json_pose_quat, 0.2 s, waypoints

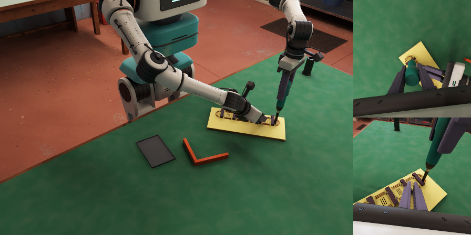R 517 132 42, 7 77 -63, 100 -9 -1, 8. L 558 170 164, 0 -1 -100, 18 -98 1, 35. Base. Camera 1064 -784 854, -59 50 -63, 63 77 1
{"right": {"position": [0.517, 0.132, 0.042], "rotation": [0.291, -0.668, -0.609, -0.314], "gripper": 0.008}, "left": {"position": [0.558, 0.170, 0.164], "rotation": [0.004, 0.996, 0.088, -0.001], "gripper": 0.035}, "base": [0.000, 0.000, 0.000]}

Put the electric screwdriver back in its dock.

{"right": {"position": [0.516, 0.130, 0.038], "rotation": [0.288, -0.669, -0.611, -0.311], "gripper": 0.009}, "left": {"position": [0.558, 0.170, 0.174], "rotation": [0.004, 0.996, 0.088, 0.000], "gripper": 0.024}}
